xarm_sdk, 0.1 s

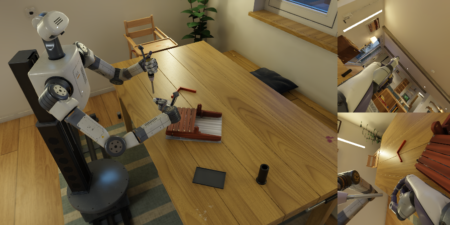R 493 22 188, -78 63 5, 51 67 -54, 0, tips 18 41 106, 19 53 107, 7 45 63, -10 43 56, -22 42 51. L 458 -4 415, -45 -86 23, -87 36 -34, 0, tips 69 -93 80, 22 -48 85, 5 -41 79, -11 -41 78, -29 -44 74. Base. Camera 565 -1159 1037, 0 78 -63, 100 -6 -7
right.set_servo_cartesian([492.7, 22.5, 188.0, -85.0, -57.0, 46.7])
right.set_gripper_position(0)
right.move_thumb(17.7, 41.0, 105.7)
right.move_index(19.0, 53.3, 107.4)
right.move_middle(6.8, 44.7, 62.9)
right.move_ring(-10.3, 43.3, 56.0)
right.move_little(-21.7, 42.0, 51.3)
left.set_servo_cartesian([457.6, -4.5, 415.3, -55.5, -65.7, 120.2])
left.set_gripper_position(0)
left.move_thumb(68.6, -93.2, 79.9)
left.move_index(21.9, -48.3, 85.4)
left.move_middle(4.8, -40.6, 79.2)
left.move_ring(-11.0, -40.6, 77.6)
left.move_little(-28.8, -44.5, 73.7)
base.move(0.0, 0.0, 0.0)

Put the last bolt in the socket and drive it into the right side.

right.set_servo_cartesian([492.5, 27.9, 187.1, -69.4, -54.2, 36.8])
right.move_thumb(19.8, 53.9, 97.6)
right.move_index(21.9, 40.5, 98.4)
right.move_ring(-10.8, 42.8, 55.4)
right.move_little(-21.4, 41.7, 51.2)
left.set_servo_cartesian([457.1, -4.5, 415.8, -56.2, -65.9, 120.9])
left.move_thumb(64.7, -95.4, 80.1)
left.move_index(21.8, -47.3, 83.1)
left.move_middle(4.8, -41.5, 74.2)
left.move_ring(-11.1, -40.8, 74.3)
left.move_little(-28.8, -44.1, 72.3)
base.move(0.0, -0.1, 0.0)
